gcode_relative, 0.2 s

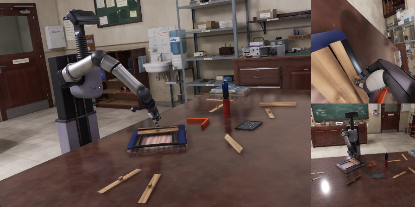R 540 23 48, 39 0 -92, -51 83 -22, 0, tips 13 30 104, 14 45 105, 6 38 53, -8 36 47. Base. Camera 1625 -1333 526, -61 77 -20, 79 60 -11

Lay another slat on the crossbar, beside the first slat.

G91 G1 X-0.4 Y1.4 Z-2.3 A1.2 B-0.8 C0.4 S0.0
